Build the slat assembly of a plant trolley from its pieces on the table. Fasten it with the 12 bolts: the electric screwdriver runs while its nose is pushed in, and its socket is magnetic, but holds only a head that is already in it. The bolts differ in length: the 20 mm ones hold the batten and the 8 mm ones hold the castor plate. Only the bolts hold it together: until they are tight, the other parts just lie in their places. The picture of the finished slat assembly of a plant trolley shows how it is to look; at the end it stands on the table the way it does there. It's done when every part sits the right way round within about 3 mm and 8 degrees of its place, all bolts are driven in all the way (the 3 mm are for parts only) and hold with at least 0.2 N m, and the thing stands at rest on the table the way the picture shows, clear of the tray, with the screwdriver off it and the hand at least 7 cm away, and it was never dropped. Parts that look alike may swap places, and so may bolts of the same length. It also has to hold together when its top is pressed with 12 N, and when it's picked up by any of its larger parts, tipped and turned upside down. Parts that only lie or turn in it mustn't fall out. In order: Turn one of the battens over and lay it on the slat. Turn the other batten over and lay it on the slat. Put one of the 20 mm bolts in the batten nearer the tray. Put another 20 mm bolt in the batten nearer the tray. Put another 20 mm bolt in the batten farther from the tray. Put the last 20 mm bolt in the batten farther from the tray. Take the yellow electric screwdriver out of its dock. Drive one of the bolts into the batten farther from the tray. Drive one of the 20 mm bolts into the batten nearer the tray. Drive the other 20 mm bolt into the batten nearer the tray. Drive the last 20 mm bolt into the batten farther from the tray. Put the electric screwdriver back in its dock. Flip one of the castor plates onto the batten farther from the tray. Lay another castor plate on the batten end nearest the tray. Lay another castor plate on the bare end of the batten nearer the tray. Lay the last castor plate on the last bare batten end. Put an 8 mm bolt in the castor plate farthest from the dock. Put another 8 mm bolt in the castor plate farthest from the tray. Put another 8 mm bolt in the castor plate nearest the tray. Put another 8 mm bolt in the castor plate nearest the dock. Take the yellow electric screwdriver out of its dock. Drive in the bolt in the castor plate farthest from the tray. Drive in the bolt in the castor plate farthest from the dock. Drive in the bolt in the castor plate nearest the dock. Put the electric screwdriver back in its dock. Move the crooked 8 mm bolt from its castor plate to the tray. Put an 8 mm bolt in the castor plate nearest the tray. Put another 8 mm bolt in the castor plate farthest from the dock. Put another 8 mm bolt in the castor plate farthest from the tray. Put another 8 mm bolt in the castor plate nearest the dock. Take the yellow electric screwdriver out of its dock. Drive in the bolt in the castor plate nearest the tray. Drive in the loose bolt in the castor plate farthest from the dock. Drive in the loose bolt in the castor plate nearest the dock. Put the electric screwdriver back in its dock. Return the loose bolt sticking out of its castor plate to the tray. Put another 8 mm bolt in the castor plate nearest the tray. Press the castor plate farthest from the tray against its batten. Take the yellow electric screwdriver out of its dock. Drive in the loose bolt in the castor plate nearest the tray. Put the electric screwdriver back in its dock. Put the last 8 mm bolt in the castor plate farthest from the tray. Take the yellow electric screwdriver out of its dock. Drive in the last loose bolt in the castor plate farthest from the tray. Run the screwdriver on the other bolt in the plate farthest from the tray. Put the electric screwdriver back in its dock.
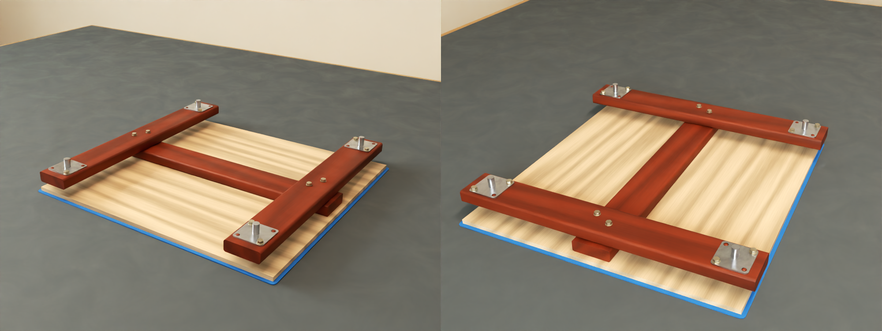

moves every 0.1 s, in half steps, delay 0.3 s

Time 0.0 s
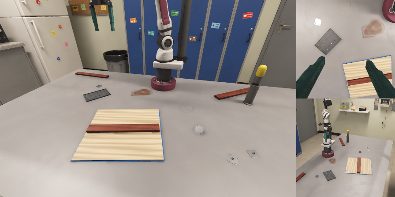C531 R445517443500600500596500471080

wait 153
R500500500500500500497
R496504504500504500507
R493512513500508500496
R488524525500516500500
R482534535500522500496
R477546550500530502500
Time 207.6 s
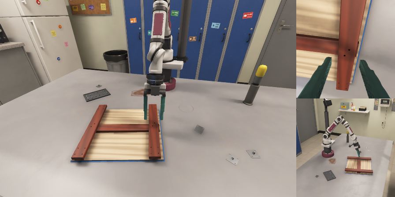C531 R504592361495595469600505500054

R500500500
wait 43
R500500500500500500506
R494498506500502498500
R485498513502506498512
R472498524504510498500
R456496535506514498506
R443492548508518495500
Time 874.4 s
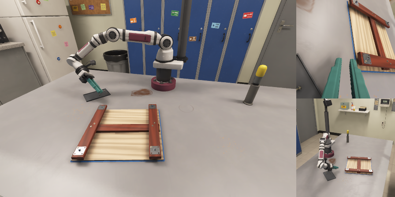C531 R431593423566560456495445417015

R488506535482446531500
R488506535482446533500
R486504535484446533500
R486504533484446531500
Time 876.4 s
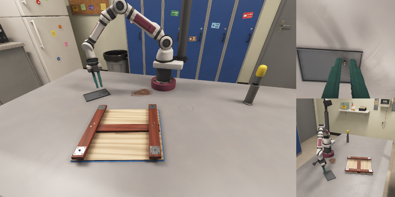C531 R418601453508599488584500554015

hold
hold
hold
hold
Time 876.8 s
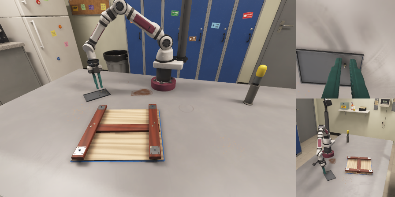C531 R418602453508599488584500554015

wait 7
R500500500500500500496
R502502500500498500500
R504504498500498500495
R504508494500498500500
R505510492500496500500
R505512492
R504512494500498500500
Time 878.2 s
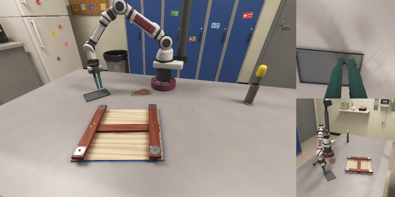C531 R419603452508599488583500555010

R502510496
R500508496
R500508498
R498506500
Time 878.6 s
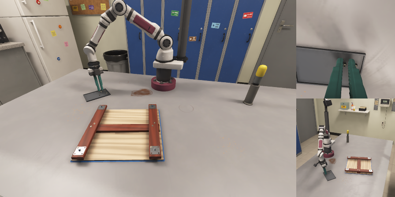C531 R420606451508599488582500557010

R500504500
hold
R500502500
R500502500500500500490
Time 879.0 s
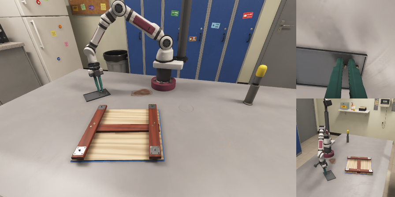C531 R419607451508599488582500557010

R500502500
hold
hold
hold
hold
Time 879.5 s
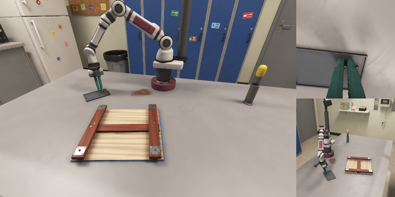C531 R420607450508599488582500557006

hold
hold
hold
hold
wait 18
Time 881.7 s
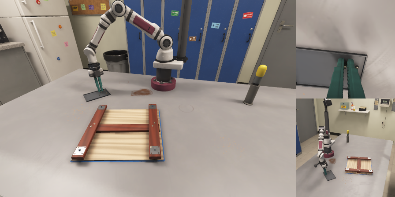C531 R420607450508599488582500557006

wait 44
R500500500
R500494498
R502484494500498500500
R503474488500496504500
R508466475505494508500
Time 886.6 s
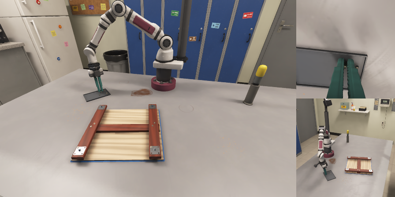C531 R420607450508599488582500557006

R513462461507492512500
R516460445509488517500
R517462431512484523500
R521468420514482527500
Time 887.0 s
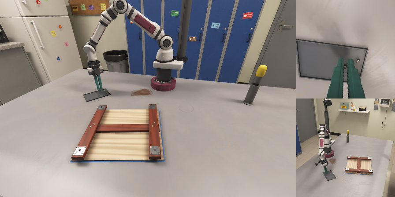C531 R420602448505599490581502559006

R524472414512480527500
R528474412510480527500
R528476412510480527500
R526480412510480527500
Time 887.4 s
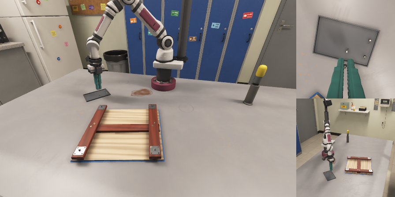C531 R424594434489599499573509568006

R524486412510480527500
R522488412510480527500
R524486408510480529500
R524486406510478531500
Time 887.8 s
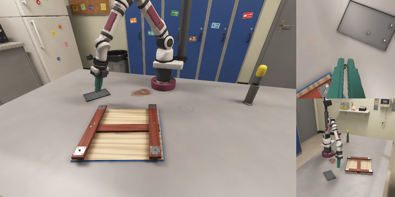C531 R430589412466594505557517580006

R525488402510478533500
R525490400510478533500
R523492398512476533500
R521492396512476533500
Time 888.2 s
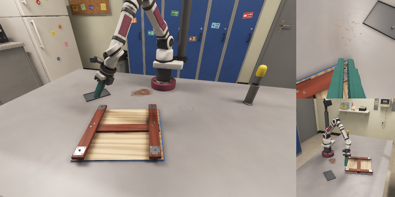C531 R435586395447585506542520589006

R523494390510476535500
R525498390510476535500
R529502392512478533500
R529506396512478531500
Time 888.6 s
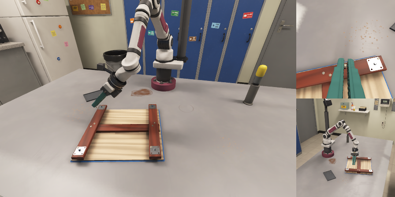C531 R440584370426567503519518596006

R527510402510478531500
R524514410510478529500
R520518418510482525500
R516520435507484522500
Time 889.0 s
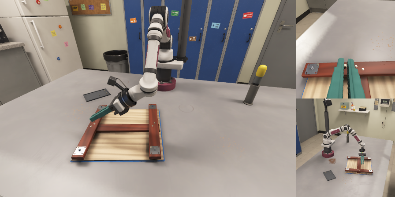C531 R446584350413550496503512599006

R515524453505488518500
R512528469505490512500
R507528481505494508500
R503524490
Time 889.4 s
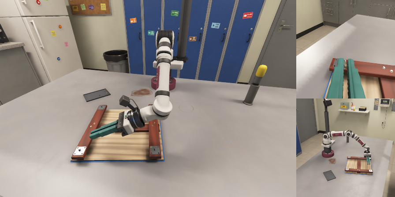C531 R450587333406533488489504599006

R502518498
R502512502
R500506502500500500500
hold
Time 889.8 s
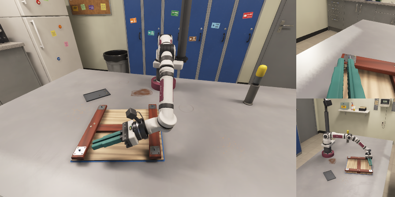C531 R453593327405527484484501599006

hold
hold
R500502500
hold
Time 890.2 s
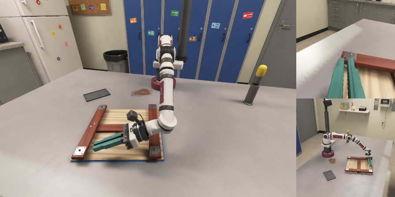C531 R453594328405527484484501599006

R500500500
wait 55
R498500500
R496500498
R490502497
R482502495
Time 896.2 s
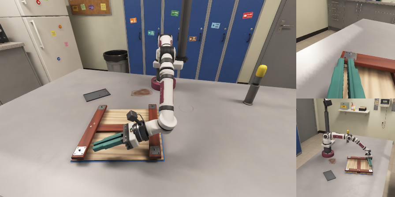C531 R453594328405527484484501599006

R476502496
R474500494
R471500492
R470500494
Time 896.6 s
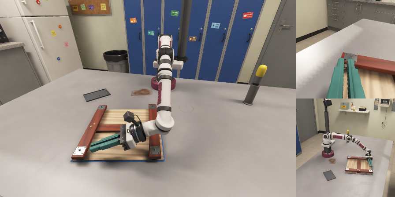C531 R449595327405527485484501599006

R474502496
R480504497
R486506499
R494504498
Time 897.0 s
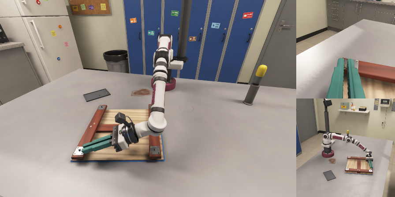C531 R443595326405527484484501599006

R498504498
hold
R502502500
R502504500
